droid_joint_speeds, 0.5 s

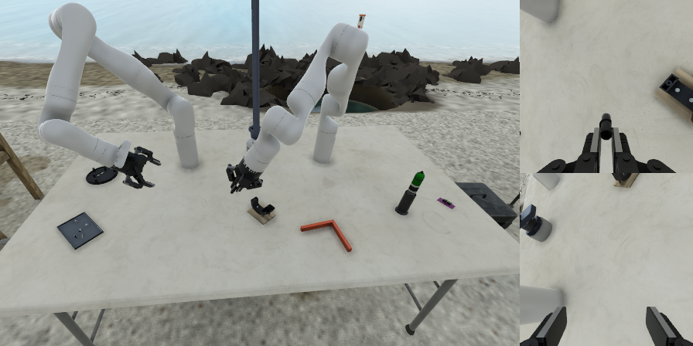R joints -54 39 -26 104 -7 75 101, 329 -407 154, -29 61 -74, 85 -19 -50, 78. L joints 23 44 -19 76 -18 62 -14, 435 -102 171, -29 -39 -87, 18 87 -45, 11. Camera 1085 -98 741, -78 9 -62, 9 100 2

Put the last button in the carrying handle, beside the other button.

[-0.35, -0.23, 0.18, 0.21, 0.30, -0.31, 0.25, 0.08, 0.20, -0.18, 0.12, 0.25, 0.70, -0.10, 0.49, 1.00]
